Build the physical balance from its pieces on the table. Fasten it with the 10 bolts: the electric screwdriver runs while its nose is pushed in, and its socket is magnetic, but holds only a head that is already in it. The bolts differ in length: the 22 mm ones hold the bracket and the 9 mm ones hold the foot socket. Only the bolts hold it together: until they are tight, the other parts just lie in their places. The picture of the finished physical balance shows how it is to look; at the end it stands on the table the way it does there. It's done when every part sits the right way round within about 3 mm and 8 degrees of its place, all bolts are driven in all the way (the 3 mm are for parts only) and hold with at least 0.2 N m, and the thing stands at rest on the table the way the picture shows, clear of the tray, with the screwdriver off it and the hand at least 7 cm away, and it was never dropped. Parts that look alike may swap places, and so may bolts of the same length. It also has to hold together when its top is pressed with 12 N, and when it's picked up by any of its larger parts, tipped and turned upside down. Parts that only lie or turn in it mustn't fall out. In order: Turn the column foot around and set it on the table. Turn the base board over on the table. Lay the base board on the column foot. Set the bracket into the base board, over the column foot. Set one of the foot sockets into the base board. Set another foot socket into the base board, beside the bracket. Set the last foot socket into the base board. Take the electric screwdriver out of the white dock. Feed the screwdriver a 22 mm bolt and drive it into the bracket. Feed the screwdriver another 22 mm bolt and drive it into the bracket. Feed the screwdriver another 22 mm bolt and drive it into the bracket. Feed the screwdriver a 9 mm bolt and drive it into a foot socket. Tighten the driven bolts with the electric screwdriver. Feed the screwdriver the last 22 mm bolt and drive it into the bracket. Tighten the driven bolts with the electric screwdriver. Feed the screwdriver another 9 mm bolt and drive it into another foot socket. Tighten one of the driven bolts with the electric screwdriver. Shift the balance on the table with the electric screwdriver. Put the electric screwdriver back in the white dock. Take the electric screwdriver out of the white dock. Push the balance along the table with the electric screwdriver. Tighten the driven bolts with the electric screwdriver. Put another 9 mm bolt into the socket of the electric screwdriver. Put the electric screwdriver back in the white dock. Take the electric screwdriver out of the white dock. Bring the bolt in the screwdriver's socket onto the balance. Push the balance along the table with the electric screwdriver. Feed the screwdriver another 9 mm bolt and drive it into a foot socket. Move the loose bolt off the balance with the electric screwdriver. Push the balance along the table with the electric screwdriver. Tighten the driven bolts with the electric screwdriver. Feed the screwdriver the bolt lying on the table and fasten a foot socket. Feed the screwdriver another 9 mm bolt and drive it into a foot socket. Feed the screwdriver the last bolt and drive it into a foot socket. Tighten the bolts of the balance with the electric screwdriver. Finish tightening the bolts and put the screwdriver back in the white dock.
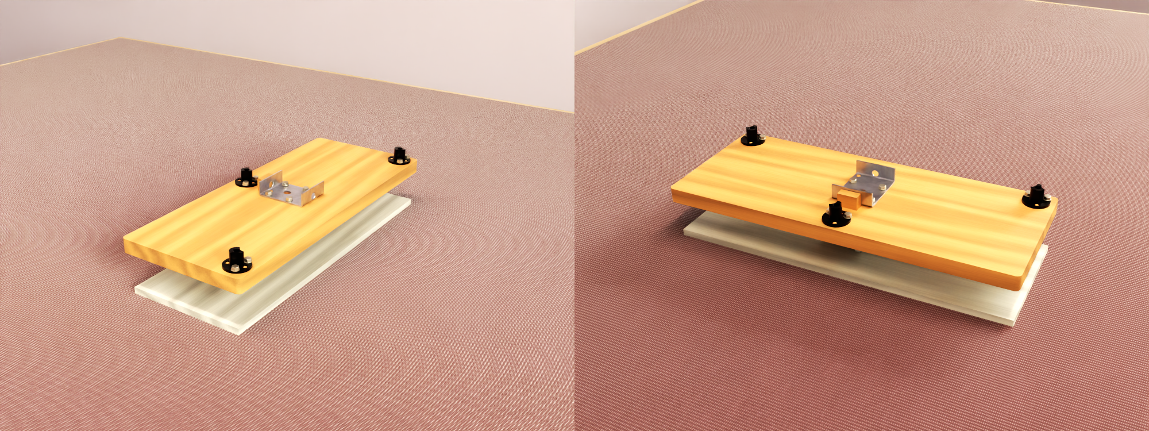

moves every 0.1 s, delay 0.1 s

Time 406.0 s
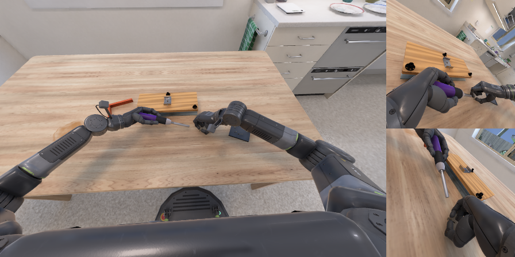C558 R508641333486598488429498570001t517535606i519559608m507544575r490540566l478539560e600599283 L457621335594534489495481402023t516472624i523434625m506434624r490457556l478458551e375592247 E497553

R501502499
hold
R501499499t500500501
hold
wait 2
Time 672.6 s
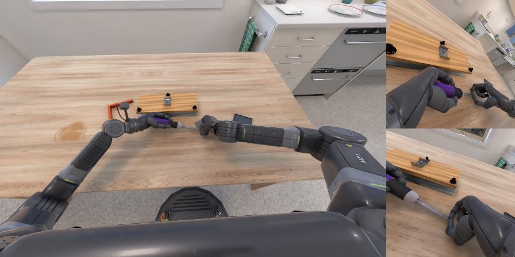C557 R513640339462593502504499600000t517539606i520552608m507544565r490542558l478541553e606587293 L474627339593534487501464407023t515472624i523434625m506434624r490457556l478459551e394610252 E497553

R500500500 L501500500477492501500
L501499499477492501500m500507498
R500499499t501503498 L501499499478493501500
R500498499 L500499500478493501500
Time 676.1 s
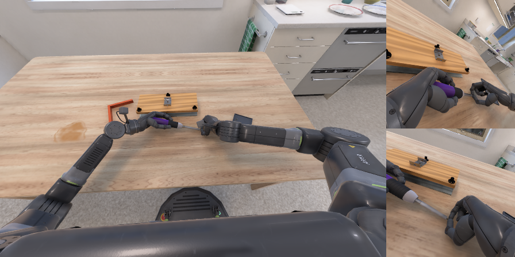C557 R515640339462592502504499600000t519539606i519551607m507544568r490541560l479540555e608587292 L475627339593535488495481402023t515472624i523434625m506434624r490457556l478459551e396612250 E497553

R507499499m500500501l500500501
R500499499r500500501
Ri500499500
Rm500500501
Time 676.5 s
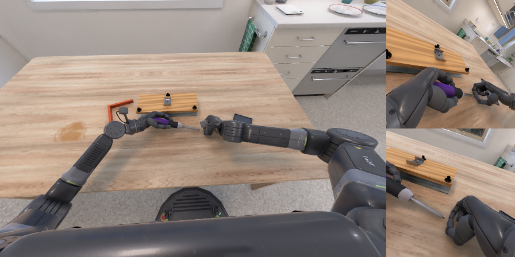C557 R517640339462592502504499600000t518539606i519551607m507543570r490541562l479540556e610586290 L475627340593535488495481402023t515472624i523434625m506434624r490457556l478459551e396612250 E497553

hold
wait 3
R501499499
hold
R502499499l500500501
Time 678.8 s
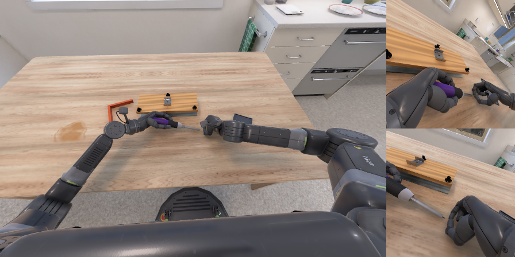C557 R517640339462593502504499600000t518539606i519551608m507543570r490541563l479540557e610586290 L475627340593535488495481402023t515472624i523434624m506434624r490457556l478459551e396612250 E497553

hold
hold
hold
hold
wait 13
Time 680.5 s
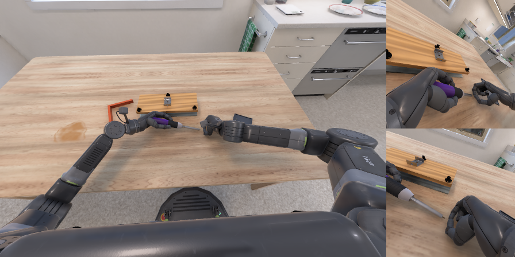C557 R517640339462593502504499600000t518539606i519551608m507543570r490541563l479540557e610586290 L475627340593535488495481402023t515472624i523434624m506434624r490457556l478459551e396612250 E497553

hold
hold
hold
hold
hold
hold
hold
Lt501479493
hold
hold
hold
hold
Lt502479493
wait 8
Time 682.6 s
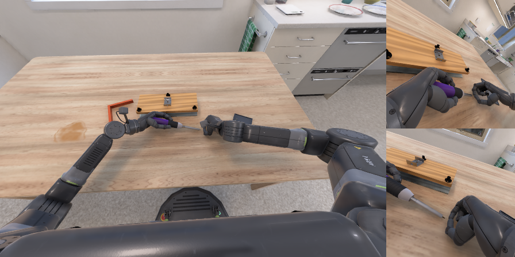C557 R517640339462593502504499600000t518539606i519551608m507543570r490541563l479540557e610586290 L475627340593535488495481402023t515472624i523434624m506434624r490457556l478459551e396612250 E497553

hold
hold
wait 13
R501498500 L500497499
R501497500 L500495499
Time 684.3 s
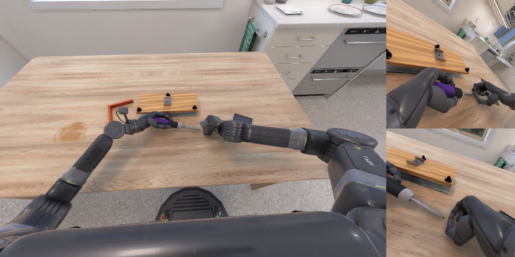C557 R517640339462593502504499600000t518539606i519551608m507543570r490541563l479540557e610586290 L475627340593535488495481402023t515472624i523434624m506434624r490457556l478459551e396612250 E497553

R502493500i500501500m499500501r500499501 L500490500500500502500
R504488499t500499500i500503500m499500502r500500502l500500501 L500484501500500503500
R510484500500500499500t500496501i499507500m500500502r500500502l500500502 L500474504501500506500
R517482501500500498500i499507501m500500502r500500502 L500467506501501509500
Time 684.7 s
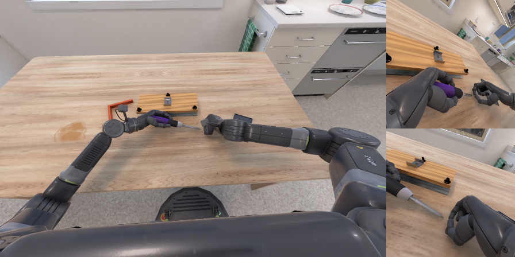C557 R518638339462593502504499600000t518539606i519552608m506543571r490541564l479540558e611585290 L475623340592537488495481402023t515472624i523434624m506434624r490457556l478459551e395611251 E497553

R526481503500500496500i499505500m500500502 L501458509502501513500
R534483505500500494500 L502456510502501516500
R543487507499500492500e522475487 L503453512502501518500
R549490508499501491500 L504453514502501519500
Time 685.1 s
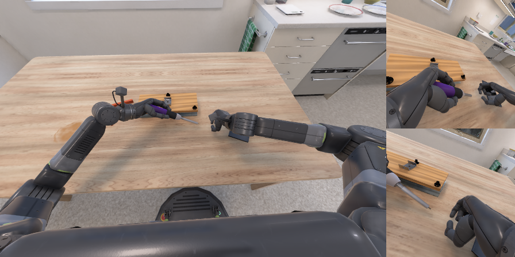C558 R527629337468595502503499600001t518535607i518559608m506543574r490541566l478540559e617575283 L472606340583555489498482402023t515472624i523434625m506434624r490457556l478459551e390600261 E497553

R553493508499501491500l500499500 L504454518502501520500
R554494507499501491500 L503457522502501522500
R554494507499501491500 L501462527502501525500
R553494507499501490500e516480479 L500466531503502527500
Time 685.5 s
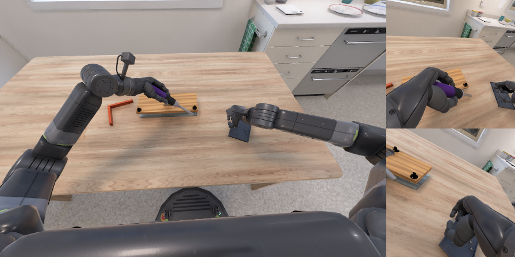C557 R549628343479598501505500600001t518535607i518559607m506543574r490540566l478539559e626569279 L475593351566574489501484401023t515472624i523434625m506434624r490457556l478459551e395591281 E497553

R551494508500500490500 L500471535503502528500
R549494508500500491500 L500475538504502529500
R543495506499501492500 L502482539503501530500
R536495505500501493500 L503485538504501529500
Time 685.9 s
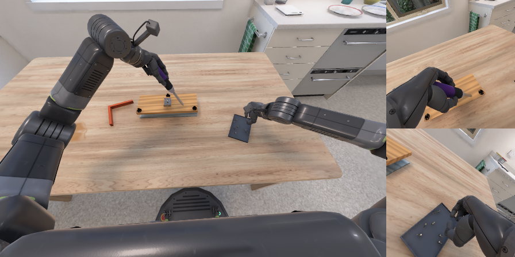C557 R572627347493600500505500600001t518535607i518559607m506543574r490540566l478539559e632562269 L474582367528596491504490401023t515472624i523434625m506434624r490457556l478459551e410569303 E497553

R524496502500500495500 L504492533503501526500
R515497500500500497500 L503498527503501522500
R506497500 L502504519502501516500
L500508513502501510500
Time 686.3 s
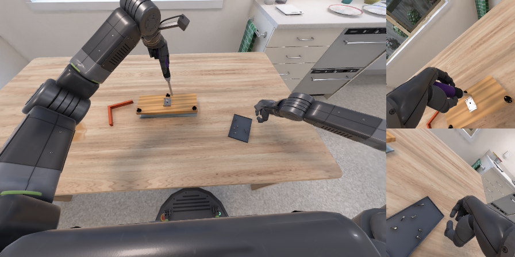C557 R581626348499600500506500600001t518535607i518559607m506543574r490540566l478539559e633560267 L474580379497600493506494400023t515472624i523434625m506434624r490457556l478459551e421560309 E497553

R499498499 L499510507502501505500
L498509502
L500505499
L500502499
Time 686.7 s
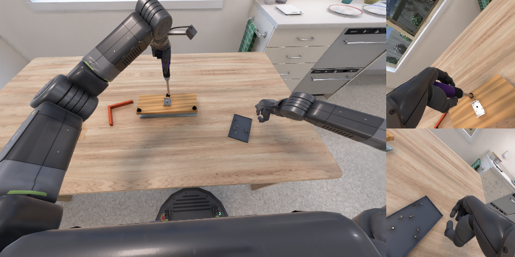C557 R582626348499600500506500600001t518535607i518559607m506543574r490540566l478539559e633560266 L474584383487599495505496400023t515472624i523434625m506434624r490457556l478459551e425560310 E497553

hold
L499499499
hold
hold
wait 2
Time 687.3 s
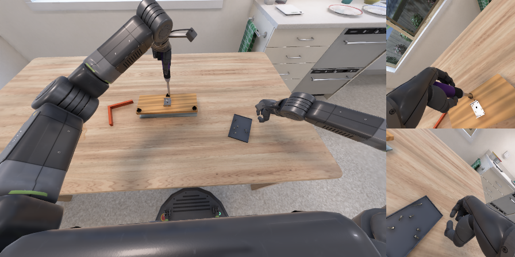C557 R582626348499600500506500600001t518535607i518559607m506543574r490540566l478539559e633560266 L474585383487599496505496400023t515472624i523434625m506434624r490457556l478459551e425561310 E497553

hold
hold
hold
hold
hold
Li498511497
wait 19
L499499499
hold
L499500498
L499500498
L499501498
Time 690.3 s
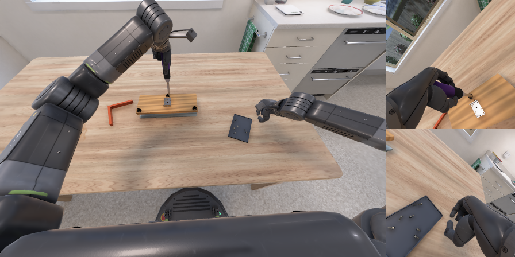C557 R582626348499600500506500600001t518535607i518559607m506543574r490540566l478539559e634560266 L474585383487599496505496400023t515472624i523434625m506434624r490457556l478459551e424561310 E497553

hold
hold
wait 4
L499499499
L499500499
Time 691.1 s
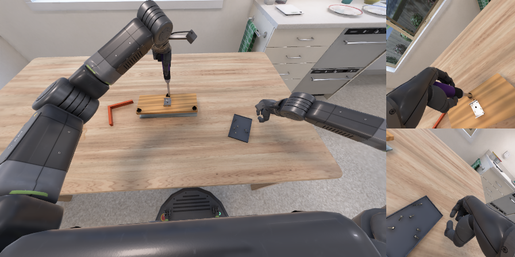C557 R582626348499600500506500600001t518535607i518559607m506543574r490540566l478539559e634560266 L474586383487599496505496400023t515472624i523434625m506434624r490457556l478459551e424561310 E497553

L499501499
L499501499
hold
hold
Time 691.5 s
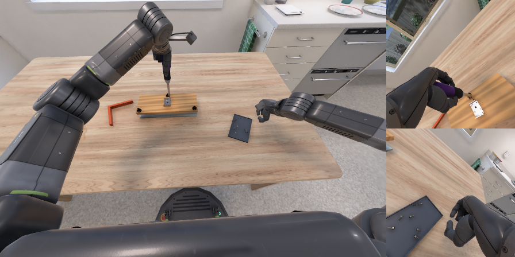C557 R582626348499600500506500600001t518535607i518559607m506543574r490540566l478539559e634560266 L474587383487599496505496400023t515472624i523434625m506434624r490457556l478459551e424562310 E497553

hold
L499499499
Lt501479493
hold
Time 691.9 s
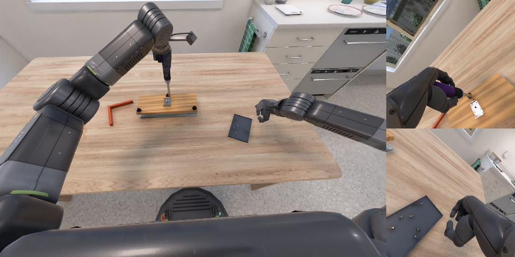C557 R582626348499600500506500600001t518535607i518559607m506543574r490540566l478539559e633560267 L474587383487599496505496400023t515472624i523434625m506434624r490457556l478459551e424562310 E497553

hold
hold
hold
hold
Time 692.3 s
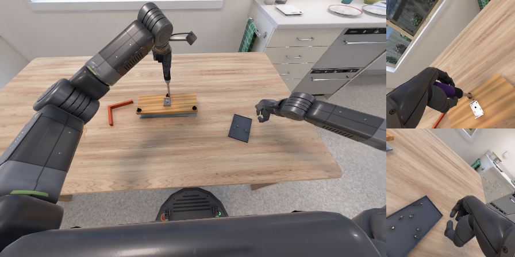C557 R582626348499600500506500600001t518535607i518559607m506543574r490540566l478539559e633560267 L474587383487599496505496400023t515472624i523434625m506434624r490457556l478459551e424562310 E497553

hold
hold
hold
hold
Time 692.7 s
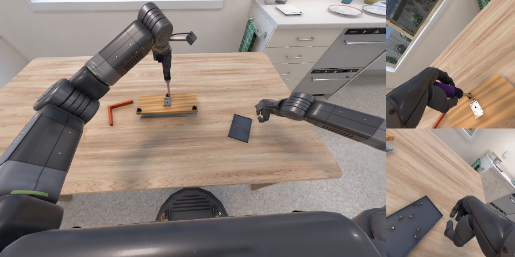C557 R582626348499600500506500600001t518535607i518559607m506543574r490540566l478539559e633560267 L474587383487599496505496400023t515472624i523434625m506434624r490457556l478459551e424562310 E497553

hold
hold
hold
hold
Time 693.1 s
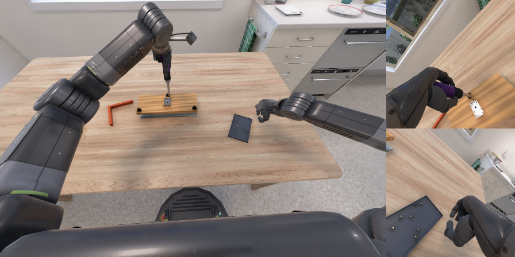C557 R582626348499600500506500600001t518535607i518559607m506543574r490540566l478539559e633560267 L474587383487599496505496400023t515472624i523434625m506434624r490457556l478459551e424562310 E497553

hold
hold
hold
hold
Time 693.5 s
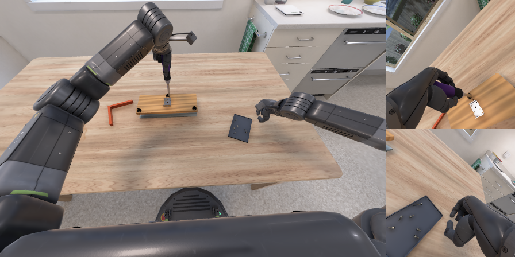C557 R582626348499600500506500600001t518535607i518559607m506543574r490540566l478539559e633560267 L474587383487599496505496400023t515472624i523434625m506434624r490457556l478459551e424562310 E497553

hold
hold
hold
hold
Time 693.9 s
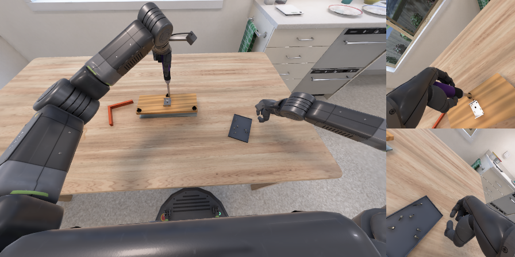C557 R582626348499600500506500600001t518535607i518559607m506543574r490540566l478539559e633560267 L474587383487599496505496400023t515472624i523434625m506434624r490457556l478459551e424562310 E497553

hold
hold
hold
L499499499500500500500
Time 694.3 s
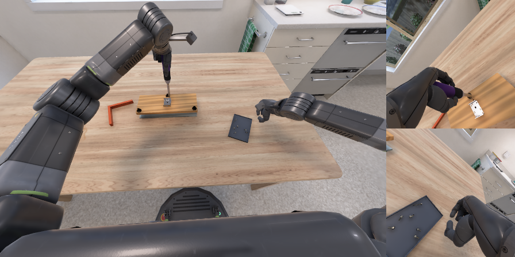C557 R582626348499600500506500600001t518535607i518559607m506543574r490540566l478539559e633560267 L474587383487599496505496400023t515472624i523434625m506434624r490457556l478459551e424562310 E497553

hold
Lt502475491i499513496m500510496
L499502499t502472489i498514495m500512495
L499504499i498515495
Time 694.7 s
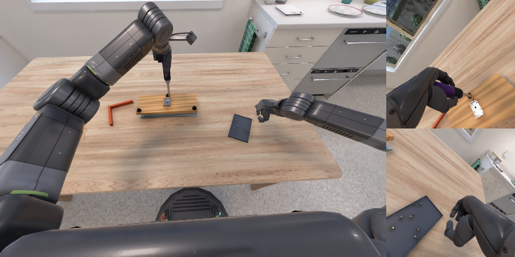C557 R582626348499600500506500600001t518535607i518559607m506543574r490540566l478539559e633560267 L474587383487599495505496400023t515472624i523434625m506434624r490457556l478459551e424562310 E497553

L499506499t503471489
L499506499
L499507499
L499507499
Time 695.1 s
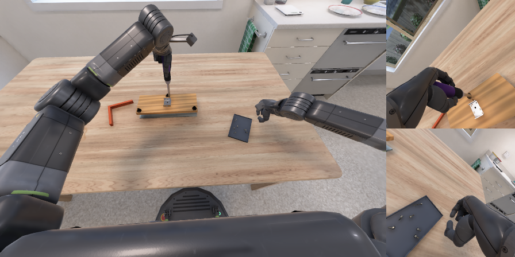C557 R582626349499600500506500600001t518535607i518559607m506543574r490540566l478539559e633560267 L474588383487599496505496400022t515472624i523435624m507434624r490457556l478459551e424563310 E497553

L498507499
L498508499
hold
L499509499
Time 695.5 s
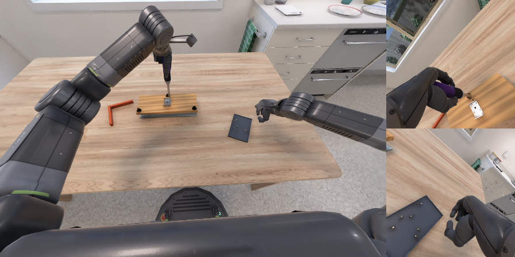C557 R582626349499600500506500600001t518535607i518559607m506543574r490540566l478539559e633560267 L474588384487599496505497400022t515472624i523435624m507434624r490457556l478459551e424563311 E497553

hold
L498509499
L498509499
hold
